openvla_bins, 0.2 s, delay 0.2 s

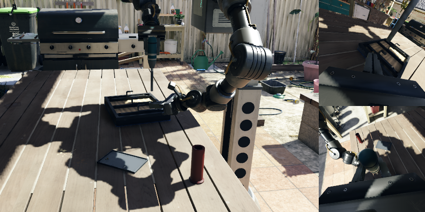R -29 -217 1221, 4 87 -50, -100 1 -6, 36. L -29 -3 1278, -82 7 56, 48 -43 76, 2. Base. Camera 543, 2 -94 -34

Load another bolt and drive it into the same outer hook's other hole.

128 128 128 128 128 128 61 129 127 128 127 127 130 11 128 128 128
